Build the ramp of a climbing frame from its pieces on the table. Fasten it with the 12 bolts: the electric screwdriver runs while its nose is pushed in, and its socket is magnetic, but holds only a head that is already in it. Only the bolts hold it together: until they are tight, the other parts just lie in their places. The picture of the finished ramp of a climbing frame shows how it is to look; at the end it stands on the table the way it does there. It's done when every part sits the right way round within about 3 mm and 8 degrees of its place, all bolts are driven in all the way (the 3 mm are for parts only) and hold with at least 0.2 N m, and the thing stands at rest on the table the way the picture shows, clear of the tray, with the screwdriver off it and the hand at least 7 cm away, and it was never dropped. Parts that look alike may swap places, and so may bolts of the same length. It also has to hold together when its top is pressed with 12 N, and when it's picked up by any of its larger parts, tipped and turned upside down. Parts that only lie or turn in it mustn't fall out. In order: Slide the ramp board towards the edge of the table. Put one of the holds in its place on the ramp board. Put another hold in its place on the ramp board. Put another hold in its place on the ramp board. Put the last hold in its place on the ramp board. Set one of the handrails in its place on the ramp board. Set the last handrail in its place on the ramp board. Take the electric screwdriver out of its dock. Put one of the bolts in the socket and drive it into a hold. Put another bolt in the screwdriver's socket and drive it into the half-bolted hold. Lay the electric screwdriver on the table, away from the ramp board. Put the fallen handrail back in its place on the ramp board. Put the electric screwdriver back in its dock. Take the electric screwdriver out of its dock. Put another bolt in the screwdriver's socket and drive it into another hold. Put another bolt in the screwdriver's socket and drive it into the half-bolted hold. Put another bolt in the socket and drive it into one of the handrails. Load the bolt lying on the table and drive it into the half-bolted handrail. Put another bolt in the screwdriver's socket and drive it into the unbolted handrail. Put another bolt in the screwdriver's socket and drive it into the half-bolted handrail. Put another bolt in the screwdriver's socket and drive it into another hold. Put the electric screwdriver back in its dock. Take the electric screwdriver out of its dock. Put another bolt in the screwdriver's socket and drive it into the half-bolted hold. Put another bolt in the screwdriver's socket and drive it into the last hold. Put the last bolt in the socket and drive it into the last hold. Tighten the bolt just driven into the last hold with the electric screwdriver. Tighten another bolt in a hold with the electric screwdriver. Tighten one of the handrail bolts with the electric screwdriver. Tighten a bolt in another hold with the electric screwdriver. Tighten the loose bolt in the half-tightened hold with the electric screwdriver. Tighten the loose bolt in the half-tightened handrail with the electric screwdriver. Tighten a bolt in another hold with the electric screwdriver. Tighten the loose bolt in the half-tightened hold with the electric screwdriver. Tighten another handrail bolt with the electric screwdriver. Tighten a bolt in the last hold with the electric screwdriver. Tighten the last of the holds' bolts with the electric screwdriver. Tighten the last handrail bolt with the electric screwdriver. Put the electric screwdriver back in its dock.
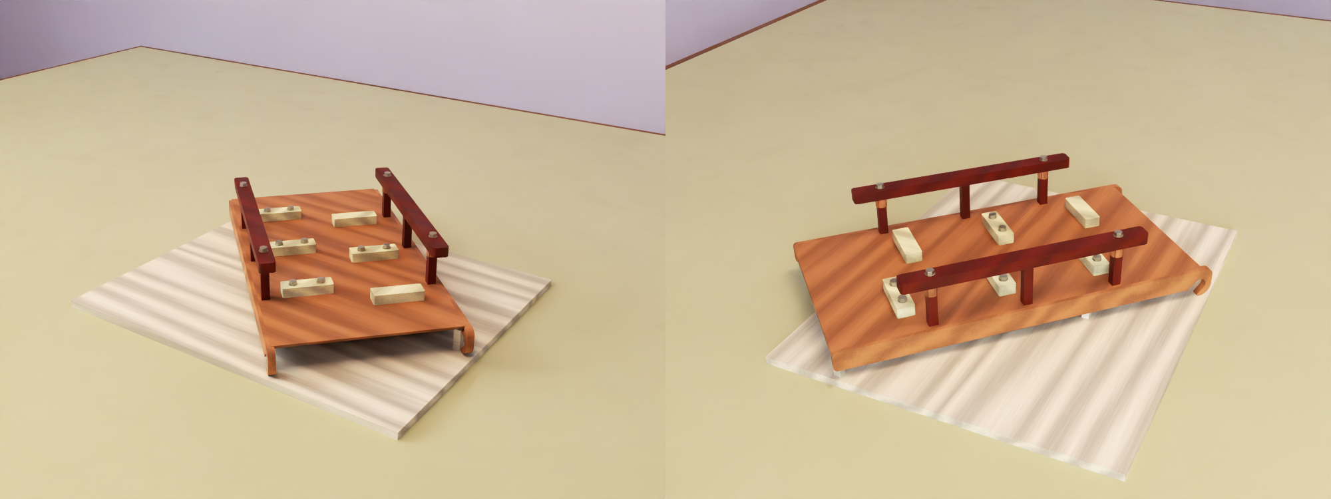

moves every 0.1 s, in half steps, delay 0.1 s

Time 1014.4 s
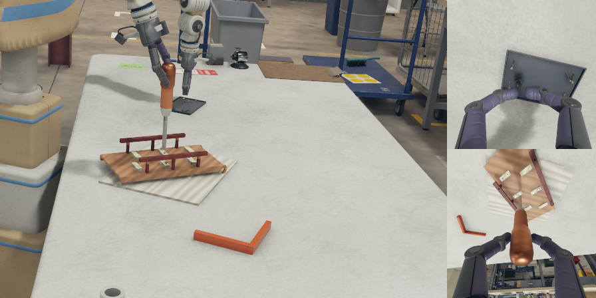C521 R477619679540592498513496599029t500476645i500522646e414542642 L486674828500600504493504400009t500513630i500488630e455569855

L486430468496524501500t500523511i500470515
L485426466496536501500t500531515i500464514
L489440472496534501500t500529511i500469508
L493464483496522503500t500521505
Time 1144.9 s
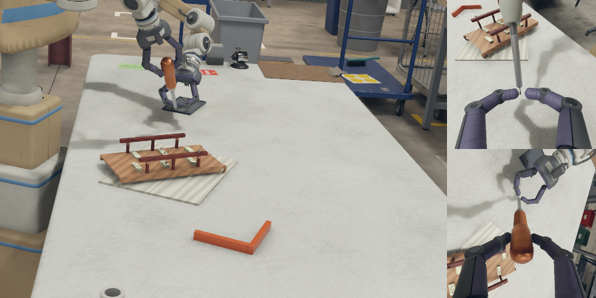C521 R474626729535585538580451535029t500476645i500522646e424566655 L480664759480565426403500526011t500514630i500487630e453598842

hold
hold
hold
hold
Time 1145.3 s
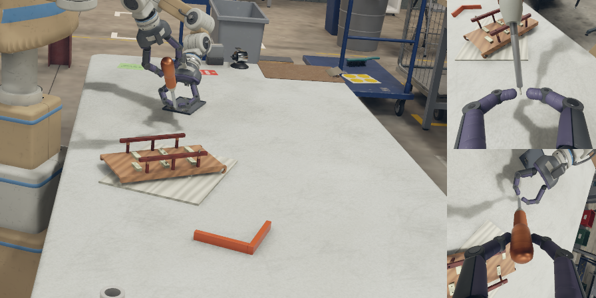C521 R474626729535585538580451535029t500476645i500522646e424566655 L480664759480565426403500526014t500515630i500485630e453598842

hold
hold
hold
hold
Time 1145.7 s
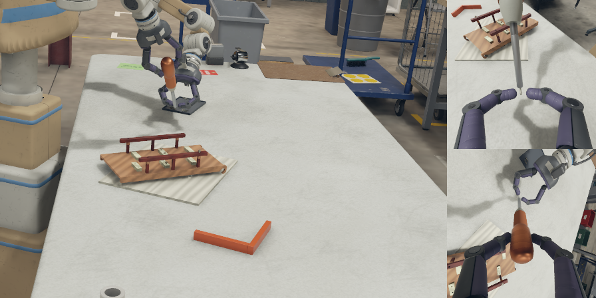C521 R474626729535585538580451535029t500476645i500522646e424566655 L480664759480565426403500526014t500515630i500485630e453598842

hold
hold
hold
hold
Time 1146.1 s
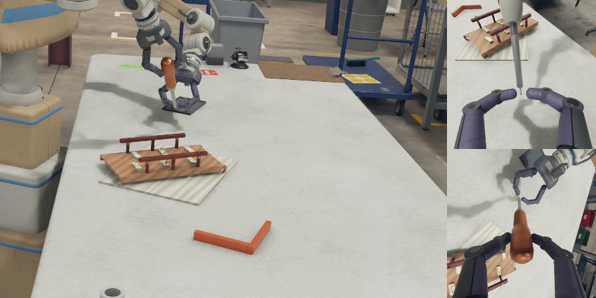C521 R474626729535585538580451535029t500476645i500522646e424566655 L480664759480565426403500526014t500515630i500485630e453598842

hold
hold
hold
hold
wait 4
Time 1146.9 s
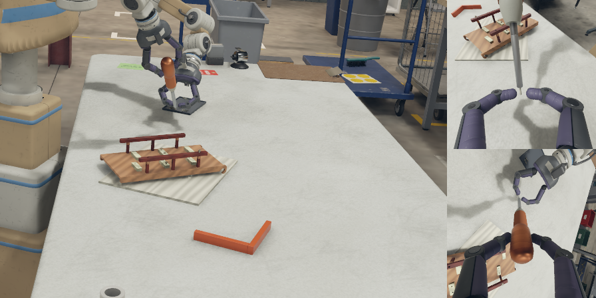C521 R474626729535585538580451535029t500476645i500522646e424566655 L480664759480565426403500526014t500515630i500485630e453598842

hold
hold
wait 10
L498496500
R495494497 L499492504
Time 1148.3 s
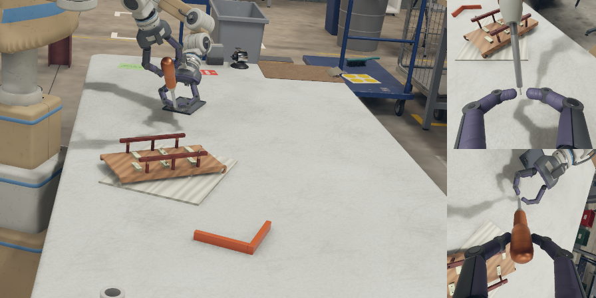C521 R474626729535585538580451535029t500476645i500522646e424566655 L480664759480565426403500526014t500515630i500485630e453598842

R495492495 L498486513
R494484489 L499480518
R492472477498500498500e493478485 L503476524
R489460461495496497500 L504476524e504478509
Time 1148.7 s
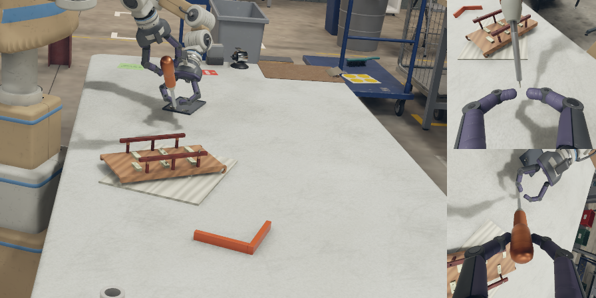C521 R474625727535585538580451535029t500476645i500522646e424565654 L480662762480565426403500526014t500515630i500485630e452597844

R490454445488492492500 L504484520
R487462433480486492500e484460470 L499496525
R491464432475482488500e483444475 L502490544
R491474429471480487500e479444475 L506494572502502498500
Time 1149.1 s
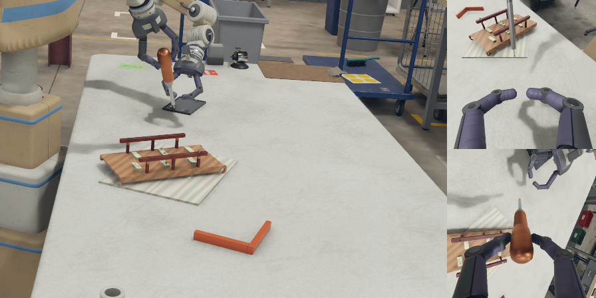C521 R472617716537587532575451546029t500476645i500522646e421558648 L481659767480565426403500526014t500515630i500485630e452594847

R491476429471478487500 L509494588503504493500
R492478426470478489500e477458478 L507494592506512487500t500510500i500490500
R495476430471478489500e476450480 L507488578509524474500t500519503i500478506
R495478430471476489500e474452481 L504490562517536462500t500521511i500474515
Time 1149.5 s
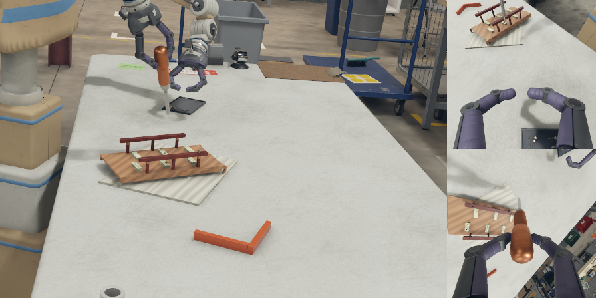C521 R471614703541589521564456564029t500476645i500522646e416548643 L484659783481567428405505530017t500518630i500483630e450589854

R492480428472474491500 L501492551522544453500t500529515i500465515
R493484430474474493500 L500494543524550453500t500529512i500468509
R493484430475474495500 L502494540526556452500t500522505
R494484428473474495500e473484477 L502494540526558456500t500512501
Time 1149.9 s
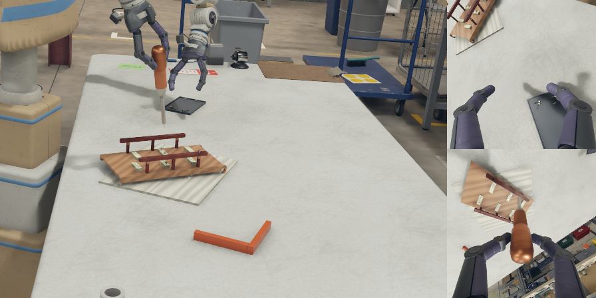C521 R470611687544589510546468583029t500476645i500522646e410541637 L485658797485582445426527562099t500556646i500441647e450581858

R495486430475474497500 L502494540527560460500t500506500
R495488432475472497500 L502494542530562464500
R493490432475472499500 L502494540531564468500t500502500
R494492438478474500500 L501494538529564472500
